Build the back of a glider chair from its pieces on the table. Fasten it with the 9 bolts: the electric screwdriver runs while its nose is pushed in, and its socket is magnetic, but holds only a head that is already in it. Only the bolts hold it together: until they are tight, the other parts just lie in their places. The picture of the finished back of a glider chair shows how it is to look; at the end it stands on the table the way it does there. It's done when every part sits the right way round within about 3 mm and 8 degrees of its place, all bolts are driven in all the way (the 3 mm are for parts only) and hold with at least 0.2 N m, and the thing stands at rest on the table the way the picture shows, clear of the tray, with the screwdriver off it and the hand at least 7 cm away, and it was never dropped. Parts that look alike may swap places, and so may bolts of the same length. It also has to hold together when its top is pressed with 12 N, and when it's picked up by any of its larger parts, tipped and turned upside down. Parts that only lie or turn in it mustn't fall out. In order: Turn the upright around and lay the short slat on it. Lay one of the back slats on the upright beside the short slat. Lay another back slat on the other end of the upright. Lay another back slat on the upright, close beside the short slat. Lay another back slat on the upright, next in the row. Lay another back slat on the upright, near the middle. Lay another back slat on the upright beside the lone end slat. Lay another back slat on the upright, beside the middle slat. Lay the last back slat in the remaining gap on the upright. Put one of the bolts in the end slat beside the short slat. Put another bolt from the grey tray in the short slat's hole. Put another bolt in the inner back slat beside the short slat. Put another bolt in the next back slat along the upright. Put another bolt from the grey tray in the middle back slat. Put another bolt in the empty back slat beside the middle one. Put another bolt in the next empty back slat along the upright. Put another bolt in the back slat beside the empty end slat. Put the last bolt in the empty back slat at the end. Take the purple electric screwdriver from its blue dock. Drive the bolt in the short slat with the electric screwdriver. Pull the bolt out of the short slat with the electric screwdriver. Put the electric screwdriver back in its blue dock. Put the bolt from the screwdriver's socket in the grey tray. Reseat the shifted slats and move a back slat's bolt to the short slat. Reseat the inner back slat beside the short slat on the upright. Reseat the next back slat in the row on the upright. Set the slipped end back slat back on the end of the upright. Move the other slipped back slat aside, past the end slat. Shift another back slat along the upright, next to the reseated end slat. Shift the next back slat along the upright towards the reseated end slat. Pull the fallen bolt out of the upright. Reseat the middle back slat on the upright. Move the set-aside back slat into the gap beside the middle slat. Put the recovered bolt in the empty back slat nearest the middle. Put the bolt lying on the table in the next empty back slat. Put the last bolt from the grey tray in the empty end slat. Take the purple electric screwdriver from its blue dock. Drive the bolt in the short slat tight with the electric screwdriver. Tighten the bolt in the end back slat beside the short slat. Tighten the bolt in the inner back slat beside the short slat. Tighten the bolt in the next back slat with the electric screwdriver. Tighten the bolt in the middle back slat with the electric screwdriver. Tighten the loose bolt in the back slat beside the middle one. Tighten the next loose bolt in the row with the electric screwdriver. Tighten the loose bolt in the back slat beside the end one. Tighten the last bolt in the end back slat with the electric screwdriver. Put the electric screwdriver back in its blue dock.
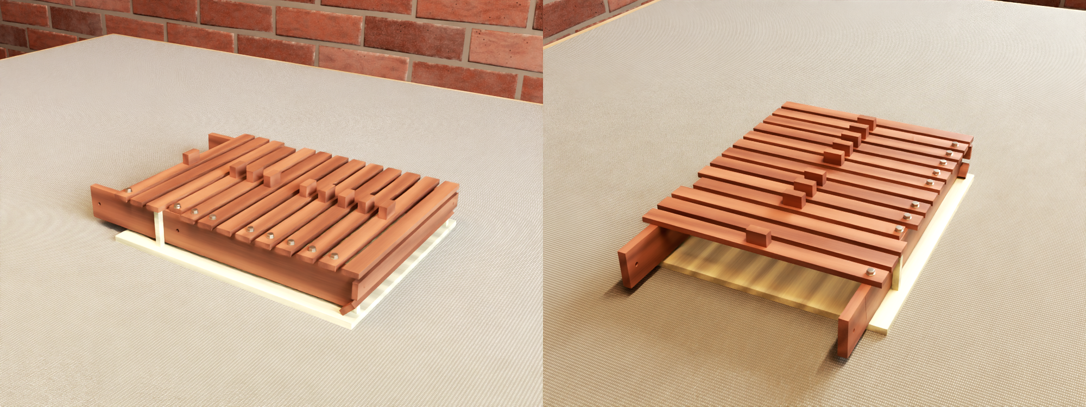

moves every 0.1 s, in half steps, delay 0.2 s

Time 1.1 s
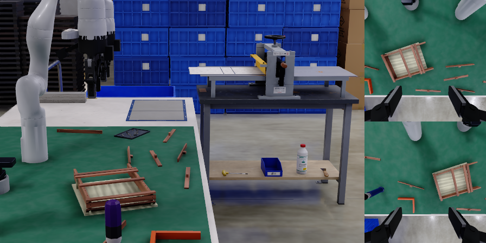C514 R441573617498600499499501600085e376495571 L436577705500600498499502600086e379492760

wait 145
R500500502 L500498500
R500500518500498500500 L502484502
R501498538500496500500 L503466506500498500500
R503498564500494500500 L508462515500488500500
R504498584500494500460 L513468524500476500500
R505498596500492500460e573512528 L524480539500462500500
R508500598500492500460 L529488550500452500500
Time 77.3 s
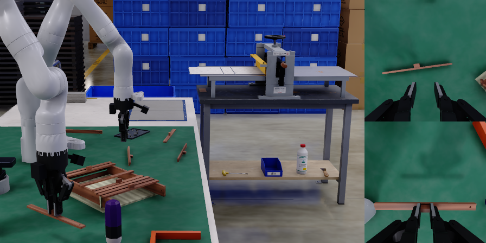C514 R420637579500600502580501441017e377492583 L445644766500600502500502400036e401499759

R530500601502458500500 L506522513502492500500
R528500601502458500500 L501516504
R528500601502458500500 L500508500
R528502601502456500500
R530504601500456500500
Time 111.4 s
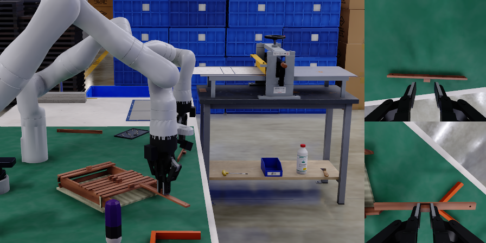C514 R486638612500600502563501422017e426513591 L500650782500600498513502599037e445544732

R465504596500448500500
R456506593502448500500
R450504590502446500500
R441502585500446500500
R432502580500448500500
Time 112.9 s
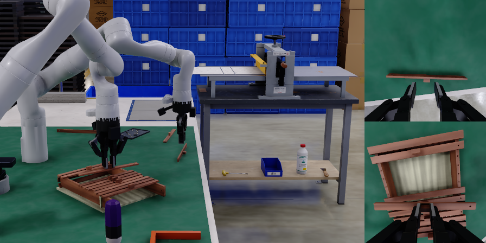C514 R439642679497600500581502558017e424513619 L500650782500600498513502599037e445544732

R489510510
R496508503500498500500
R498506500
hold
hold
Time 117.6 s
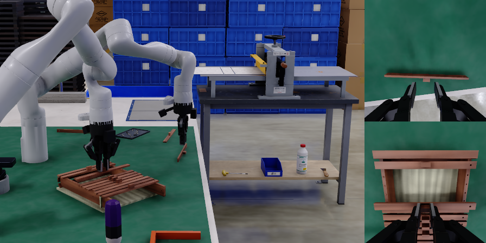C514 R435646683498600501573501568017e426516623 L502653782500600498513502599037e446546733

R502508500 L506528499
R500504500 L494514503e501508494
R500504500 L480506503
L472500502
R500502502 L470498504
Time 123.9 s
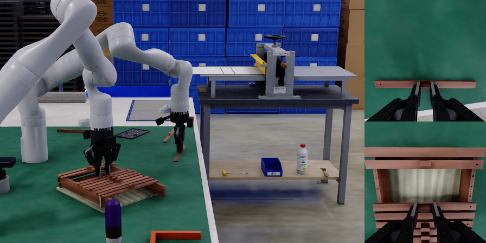C514 R435650683498600502573500568028e427518625 L498661783500600498516501599017e447548732

R502446486503506504500 L495454493500510500500
R502438469507516507500 L488464486500522502500
R507434449512522511500 L481464476500536502500
R507436432514524512500 L476462469500548500500
R511446418514526512500 L471464464500552500500e461456481
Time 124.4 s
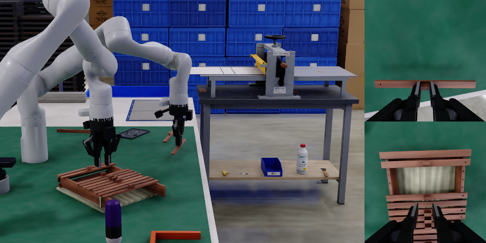C514 R436640680496600505577500564028e423512616 L497653782500600499524501597017e444542731

R510460412516526512500 L466468462500554500500
R511476406516526512500 L466474458500554500500
R511484404518526512500 L466478458500552500500
R511492402517526510500 L464482459500552502500
R511498402517526508500 L464482459502554502500
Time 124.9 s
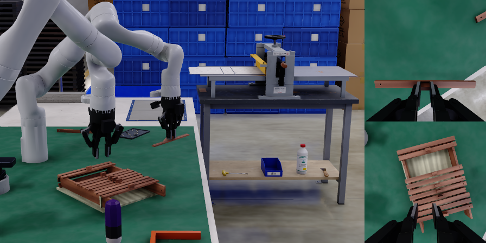C514 R438627658490597520590500544028e412503588 L489644772500600498566501575017e433530728

R511500404517526508500e460512401 L464486457500554500500
R513502403517526508500 L465486454500554500500
R513502405517526506500 L463488455500554500500
R510502412517524506500 L463490453500554500500
R508502424515520504500 L463492455500552500500
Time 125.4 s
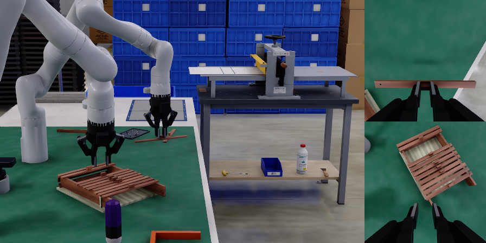C514 R441626635491593536597500524028e399504562 L480640762499600499592501538017e421519726

R505500437512516502500 L463494455500554500500e459476494
R504500453508512501500 L463498455500554500500
R504502469504510501500 L461500453500552500500
R502502486 L461500455500552500500
R503502492502502500500 L461498455500554500500
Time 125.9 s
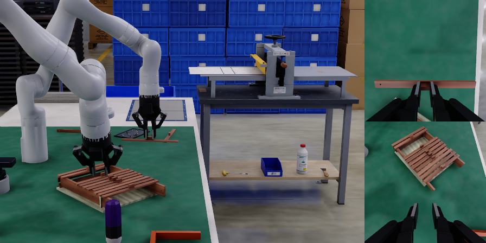C514 R443626614497586551600501504028e389509545 L469638748499600500599501483017e410512725

L461500455500554500500
L461500453500554500500
L461500453500554500500
L461500455500552500500
L459500453500552500500
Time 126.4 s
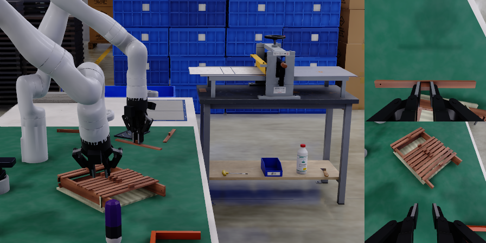C514 R443626611498585552600501502028e388510542 L458638735499600501578501438017e400506727

L461502453500554500500
L461502455500554500500
L462502457500554500500
L461500455500554500500
L461500455500554500500
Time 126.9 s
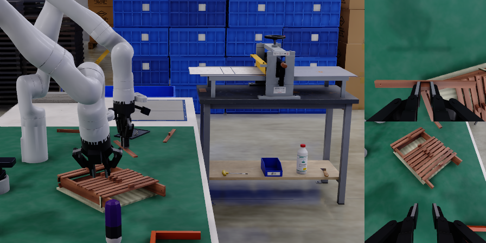C514 R443626611498585552600501502028e388510543 L449638724500600501543501410017e393502728

L461502455500552500500
L463504455500552500500
L463504455500554500500
L463504455498554500500e487498492
L463506455498554500500
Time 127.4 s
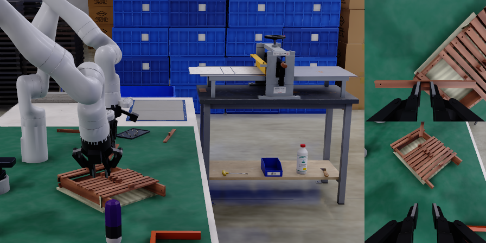C514 R443626611498585552600501502028e388510543 L437639711501600502489502401017e388500729

L461510455500554500500
L464514457500552500500
L468516460500548500500
L478516471500536500500
L487514482500522500500
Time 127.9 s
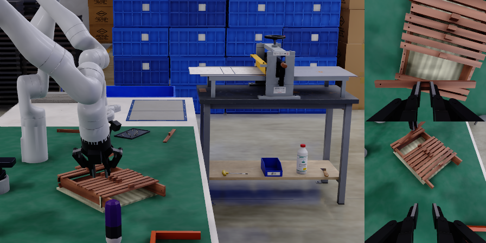C514 R443626611498585552600501502028e388510543 L427641699502600501442502419017e386501727

L495510493498510502500
L498506498
L500504500
hold
hold
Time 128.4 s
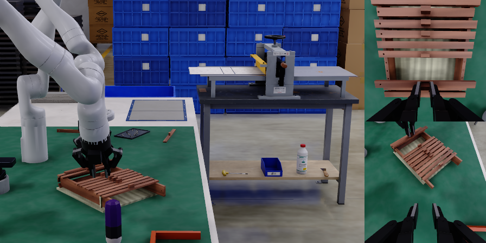C514 R443626611498585552600501502028e388510543 L424644695501600501427501431017e387502725

hold
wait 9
L500506500502500500500
L498516500502502502500
L496522501
L498520502
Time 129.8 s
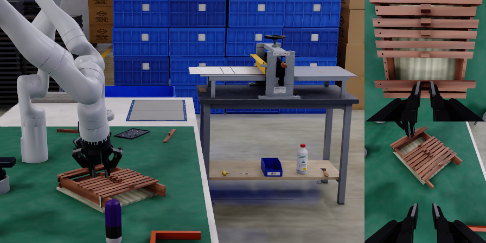C514 R443626611498585552600501502028e388510543 L424645695501600501428501431017e388502724

L500514502
L500508500
L500506500
hold
L500504502
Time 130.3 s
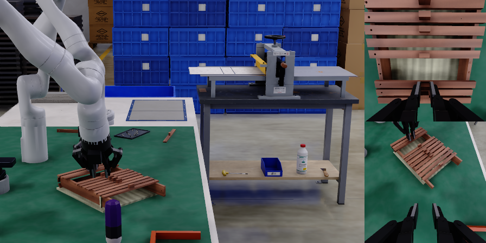C514 R443626611498585552600501502028e388510543 L424649695500600501427501432017e391504721

hold
L503504504
hold
hold
L500502502
hold
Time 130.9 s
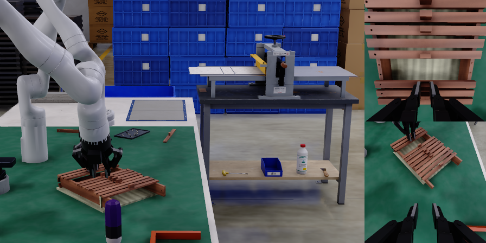C514 R443626611498585552600501502028e388510543 L424650695501600501427501432017e391505721

L500502500
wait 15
L500502500500500500514
L500502500500500500511
hold
hold
L500498500500500500507
L503482504
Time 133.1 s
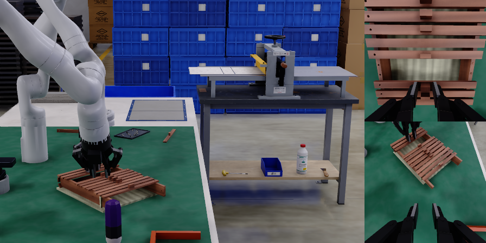C514 R443626611498585552600501502028e388510543 L424650695500600502427501432028e391505721

L506464511
L517458538500496500500
L528468571500490500500
L537480592500488500500
L538490598500490500500
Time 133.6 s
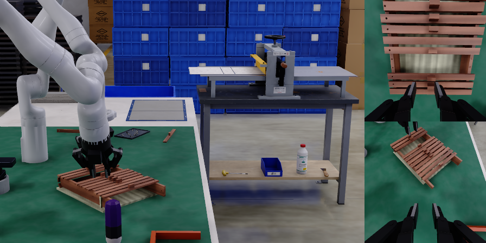C514 R443626611498585552600501502028e388510543 L427643701501600502428502430037e389502726

L540494599500488500500
L538498598500488500500
L538500598500488500500
L536502600500488500500
L538502600500488500500
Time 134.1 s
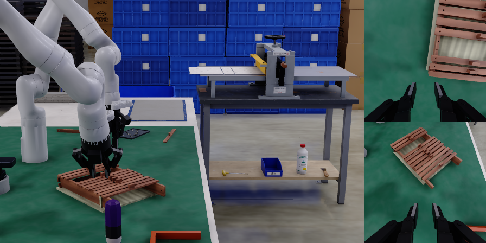C514 R443626611498585552600501502028e388510542 L437641727501600501436501423037e392498740

L540502599502490500500e528506528
L542502597502488500500
L542502597500488500500
L542500597500488500500
L541500595500488500500
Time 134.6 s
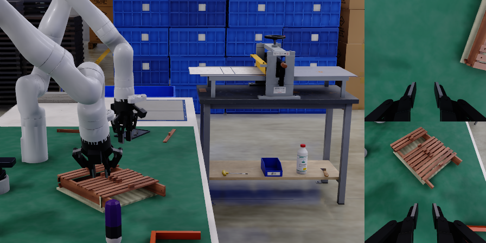C514 R443626611498585552600501502028e388510543 L447642753501600501445501417037e399499749

L542498597500488500500
L540500601502488500500
L538502602502490500500
L540502599500490500500e538522539
L540502599500488498500
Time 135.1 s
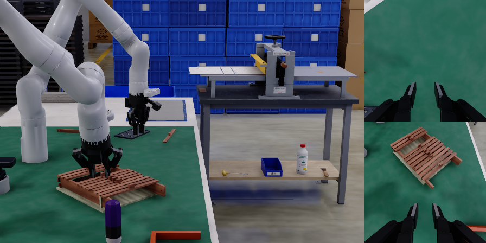C514 R443626611498585552600501502028e388510543 L458641780500600502454502411037e409503760

L542502599500488498500
L540504599500488500500
L540502601500488500500
L540504601500488500500
L538504602500488500500
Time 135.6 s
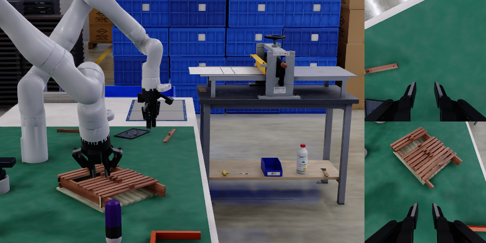C514 R443626611498585552600501502028e388510543 L469642807500600502464502407037e419510773

L538506598500490498500
L538510600502490498500e535548552
L537514594500488500500
L534516588500488500500
L529518577502490498500
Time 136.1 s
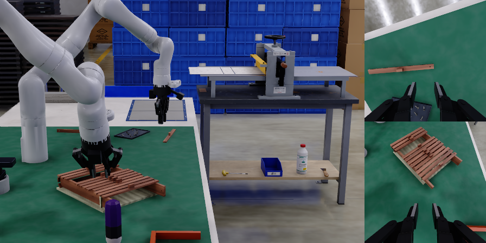C514 R443626611498585552600501502028e388510543 L478643831501600502473502404037e429521788

L524520557500494498500
L515520534500496500500
L508518517
L505514505
L500510502
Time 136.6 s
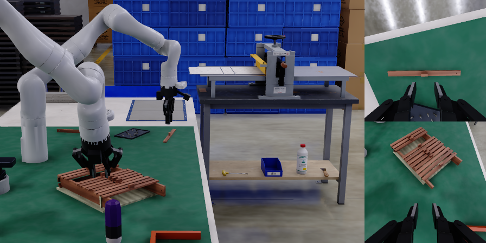C514 R443626611498585552600501502028e388510543 L486648849500600501480501402037e436534800

hold
hold
hold
hold
hold
hold
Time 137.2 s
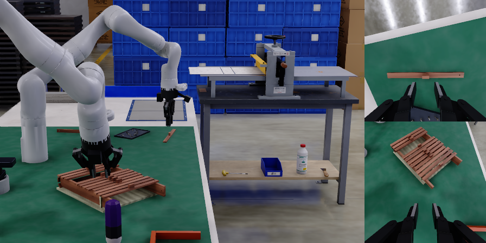C514 R443626611498585552600501502028e388510543 L486650850500600502480502402037e437535800

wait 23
L500510500
L500524500
L500538498500498500500
L500542498
L502534498
L500526500
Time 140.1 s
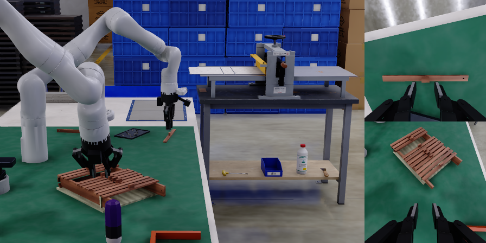C514 R443626611498585552600501502028e388510543 L486656849500600502481502402037e438537801

L500514500
L500506500
hold
L500500500500500500476
hold
hold
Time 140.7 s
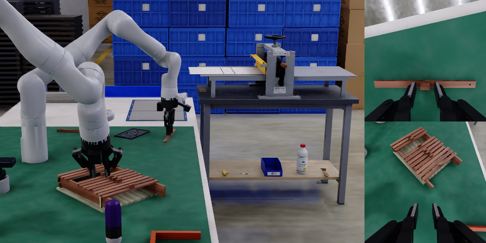C514 R443626611498585552600501502028e388510543 L486661849500600502481502402037e439539802

hold
hold
hold
L500500500500500500494
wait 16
L500492500
L500472498
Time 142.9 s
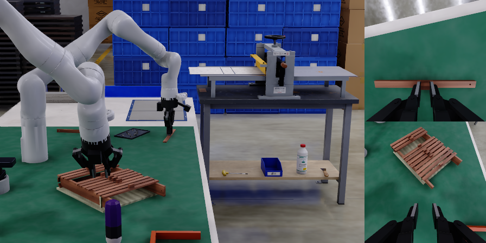C514 R443626611498585552600501502028e388510543 L486661849500600502481502402017e439540802

L503452492500496498500
L504448473500488500500
L503454451500476502500e499470450
L508456426500466502500
L510458410500462500500
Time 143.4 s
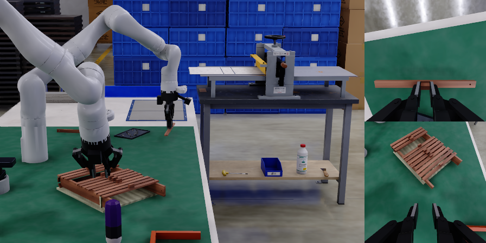C514 R443626611498585552600501502028e388510543 L486652845501600502488502401017e437535799

L506470400500460500500
L504476398500458500500
L502478397500458502500
L498480397500460502500e490478415
L492484398500460502500
